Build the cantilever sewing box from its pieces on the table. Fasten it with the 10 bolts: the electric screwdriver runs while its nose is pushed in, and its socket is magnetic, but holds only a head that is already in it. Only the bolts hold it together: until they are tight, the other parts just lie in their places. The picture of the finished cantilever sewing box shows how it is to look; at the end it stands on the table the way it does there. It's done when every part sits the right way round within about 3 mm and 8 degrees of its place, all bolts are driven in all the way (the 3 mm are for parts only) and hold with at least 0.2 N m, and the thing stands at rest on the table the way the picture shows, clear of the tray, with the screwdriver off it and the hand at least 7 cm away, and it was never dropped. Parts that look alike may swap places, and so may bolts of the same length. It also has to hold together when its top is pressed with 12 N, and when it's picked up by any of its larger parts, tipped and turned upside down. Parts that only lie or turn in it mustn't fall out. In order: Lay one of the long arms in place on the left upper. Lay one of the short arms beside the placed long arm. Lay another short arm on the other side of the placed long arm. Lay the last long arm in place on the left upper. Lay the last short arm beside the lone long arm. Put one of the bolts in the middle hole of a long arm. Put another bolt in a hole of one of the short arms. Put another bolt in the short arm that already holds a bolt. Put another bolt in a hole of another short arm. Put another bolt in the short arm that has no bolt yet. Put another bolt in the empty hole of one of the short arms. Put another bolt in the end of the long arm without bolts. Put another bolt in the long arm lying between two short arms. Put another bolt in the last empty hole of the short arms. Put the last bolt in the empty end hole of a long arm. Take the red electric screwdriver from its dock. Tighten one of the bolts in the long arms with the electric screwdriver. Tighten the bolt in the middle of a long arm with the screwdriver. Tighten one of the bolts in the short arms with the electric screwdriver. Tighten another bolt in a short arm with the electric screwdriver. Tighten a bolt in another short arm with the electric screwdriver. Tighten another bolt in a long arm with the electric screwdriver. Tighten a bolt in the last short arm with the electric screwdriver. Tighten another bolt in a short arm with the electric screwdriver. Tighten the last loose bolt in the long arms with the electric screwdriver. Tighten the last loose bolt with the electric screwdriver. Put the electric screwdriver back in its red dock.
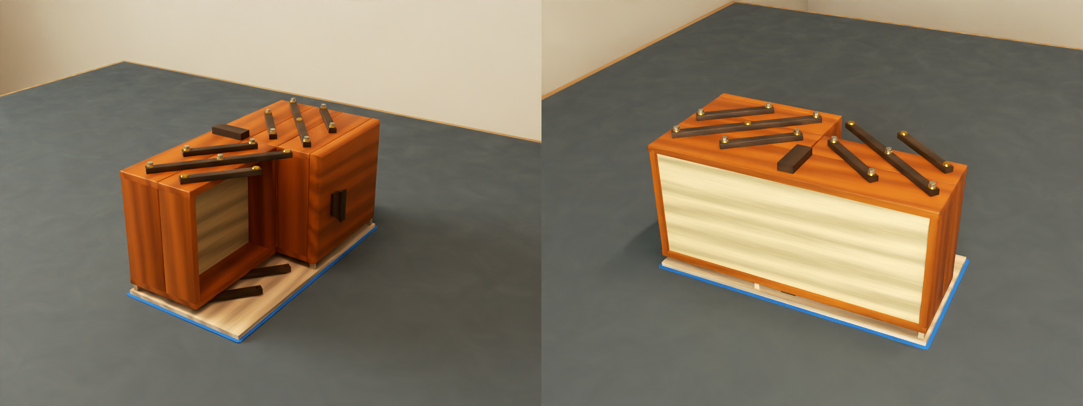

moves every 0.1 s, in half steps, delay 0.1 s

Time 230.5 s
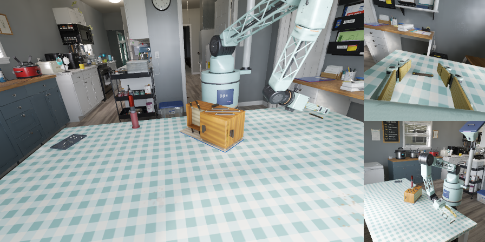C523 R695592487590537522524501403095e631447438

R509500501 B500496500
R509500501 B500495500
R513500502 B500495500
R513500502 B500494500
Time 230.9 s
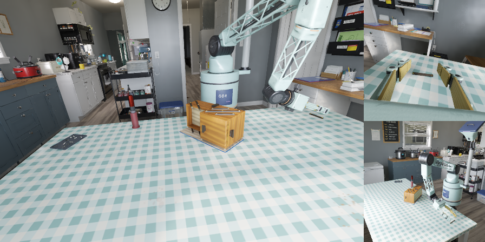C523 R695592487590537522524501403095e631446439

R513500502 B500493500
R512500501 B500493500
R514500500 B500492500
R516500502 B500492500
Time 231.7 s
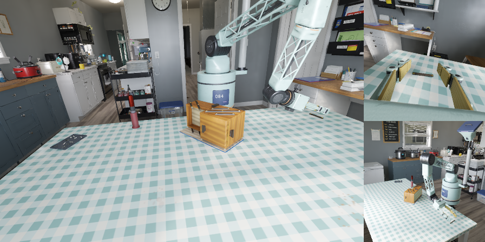C523 R695592487590537523524501403095e631446442

R522500503 B500490500
R523500502 B500489500
R523498502 B500488500
R523498502 B500488500
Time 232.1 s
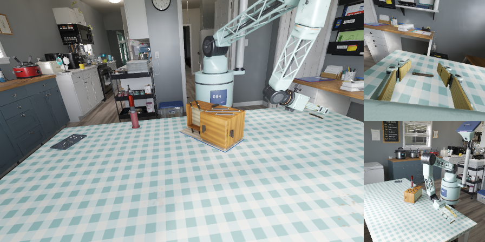C523 R696592487590537523524501403095e632445444

R525500503 B500488500
R526500501 B500487500
R525500503 B500486500
R525500503 B500486500
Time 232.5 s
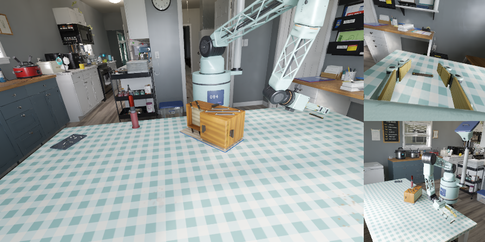C523 R696592487590537523524501403095e632445447

R528500502 B500486500
R530500502 B500486500
R529500504 B500486501
R529500504 B500485501
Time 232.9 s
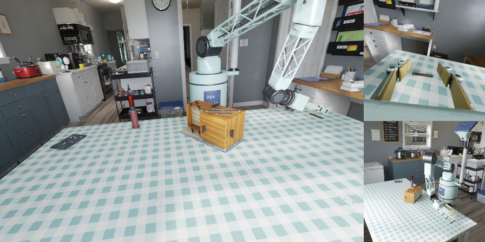C523 R696592487590537523524501403095e631444450

R529500504 B500484500
R530500502 B500484500
R530500502 B500484500
R534500504 B500484500
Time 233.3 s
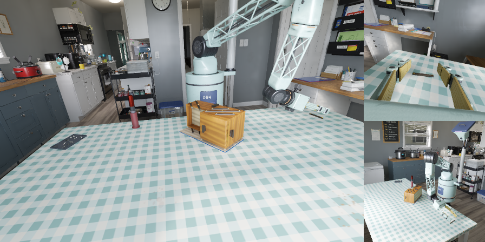C523 R696592487590537523525501403095e630444453

R532500503 B500484500
R532500503 B500484500
R534500504 B500484500
R534500504 B500483500
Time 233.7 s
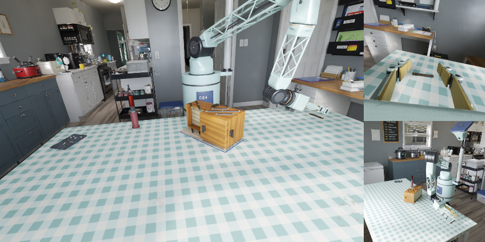C523 R696592487590537523525501403095e629443457

R532500503 B500483500
R532498503 B500483500
R535500503 B500483500
R537500504 B500482500
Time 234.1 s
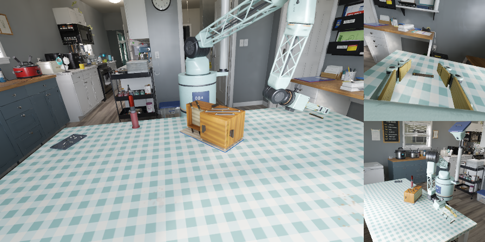C523 R696592487590537523525501403095e626443460

R535500503 B500482500
R532500503 B500482500
R534500504 B500483500
R534500504 B501483500
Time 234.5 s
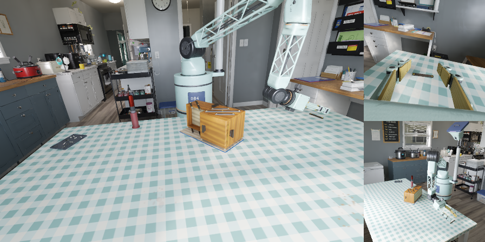C523 R696592487590537523525501403095e624443464

R535500503 B500483500
R535500503 B499482500
R535498505 B500482500
R533500501 B501483500
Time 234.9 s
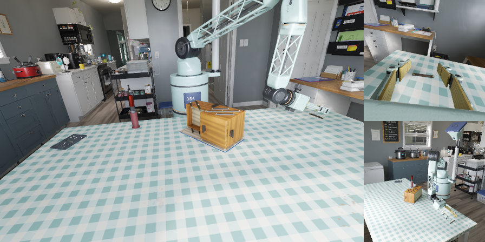C523 R696592487590537523525501403095e620442468

R535498505 B500483500
R535500503 B500483501
R532500503 B500483500
R533502501 B500483500
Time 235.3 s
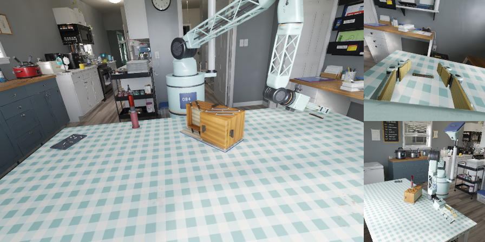C523 R697592487590537523525501403095e617442471

R533498506 B500483500
R532500500 B500483500
R534498504 B500484500
R533502501 B500484500
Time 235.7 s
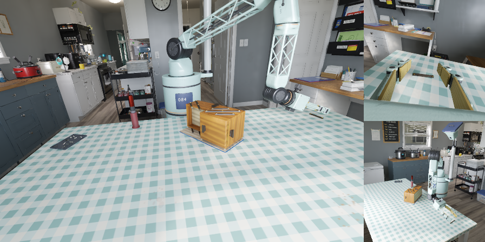C523 R697592487590537523525501403095e613443474

R530500506 B500484500
R529500501 B500484500
R531498505 B500485500
R530500502 B500485500
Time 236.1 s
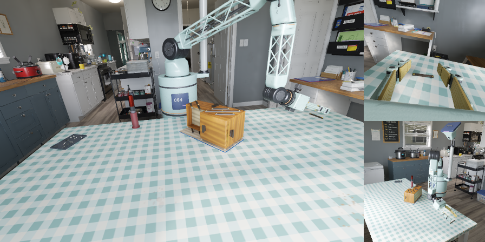C523 R697592487590537523525501403095e609443477

R529498504 B500485500
R526500501 B500486500
R527500504 B500486500
R528500502 B500486500
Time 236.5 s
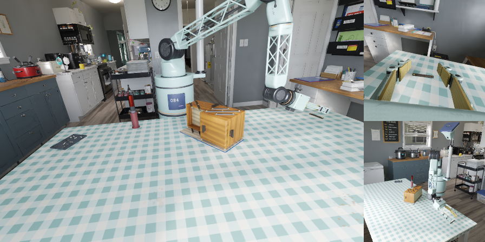C523 R696592487590537523525501403095e606444479

R527498504 B500487500
R526500501 B500487501
R525500503 B500488501
R523500502 B500488500
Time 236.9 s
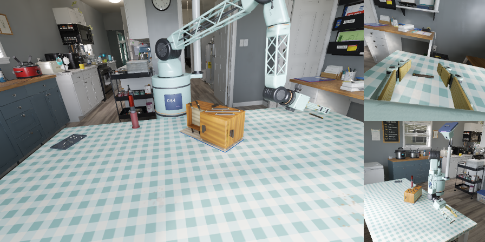C523 R697592488590537523525501403095e602444482

R522500503 B500488499
R522500501 B500489500
R520498502 B500489500
R520500502 B500490500
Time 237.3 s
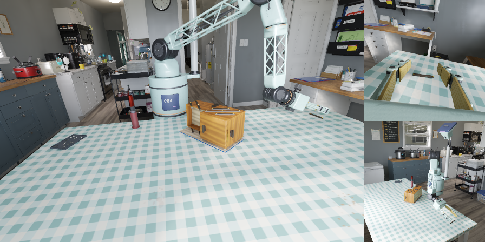C523 R697592487590537523525501403095e599445483

R519498501 B500490500
R519502501 B500491500
R516500502 B500491500
R516500502 B500492500
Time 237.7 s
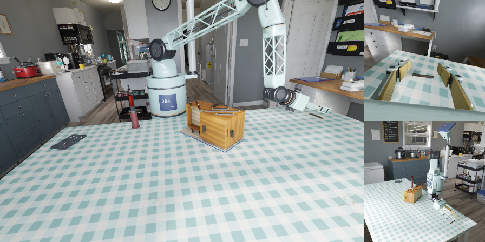C523 R697592488590537523525501403095e597446485

R515500503 B500492500
R515500503 B500493500
R512498501 B500494500
R513500499 B500494500
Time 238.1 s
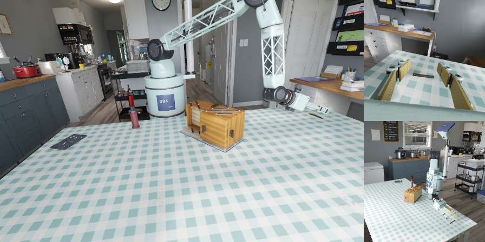C523 R697592488590537523524501403095e595446486

R512500501 B500494500
R509500501 B500495500
R507502500 B500496500
R507502500 B500496500
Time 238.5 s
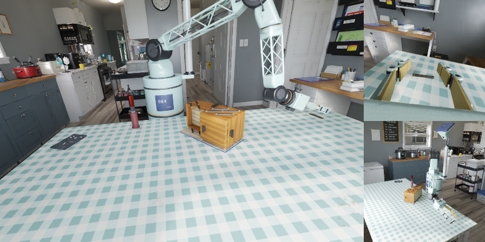C523 R697592488590537523524501403095e593447486

R506500502 B500497500
R504498501 B500498500
R504500501 B500498500
R503500500
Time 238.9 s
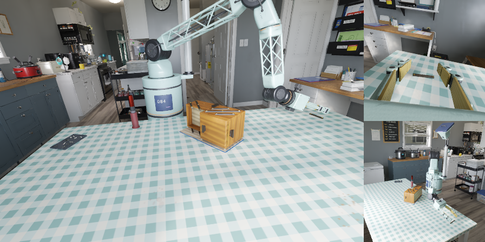C523 R697592488590537523524501403095e593447487

hold
hold
hold
hold
hold
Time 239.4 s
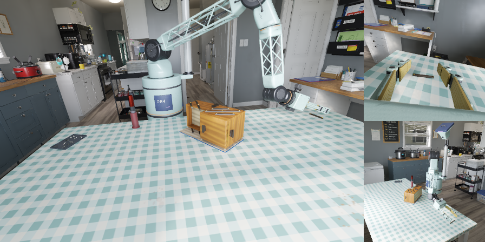C523 R697592488590537523524501403095e593447487

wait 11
R500498500496496502500
R500494500492490504488
R503490500483480510500
R503488500474468516478
